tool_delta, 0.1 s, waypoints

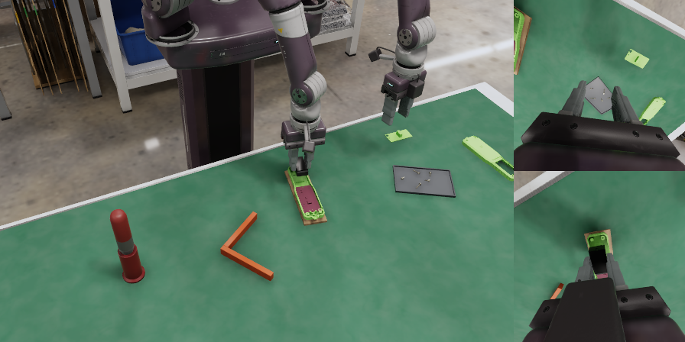R 115 853 914, -1 100 1, 98 0 22, 28. L 351 766 997, 0 100 0, 81 0 58, 47. Base. Camera 1682, 1 69 72, 100 -1 0

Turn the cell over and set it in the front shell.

R499500512500499499494 L499500501500500501500 B500500500
